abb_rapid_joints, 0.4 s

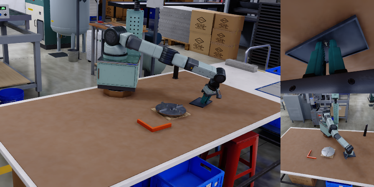R joints -64 100 74 30 -60 88 -125, 67 566 21, -34 -25 -91, 59 -81 1, 12. Camera 1976 261 739, -94 -5 -35, -8 99 7
MoveAbsJ [-63.5,99.7,74.4,30.3,-60.4,88.0,-125.4], vmax, fine, tool0;
g_MoveTo 12.2;

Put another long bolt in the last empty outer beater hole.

MoveAbsJ [-63.5,99.8,74.3,30.3,-60.4,87.9,-125.5], vmax, fine, tool0;
g_MoveTo 0.2;
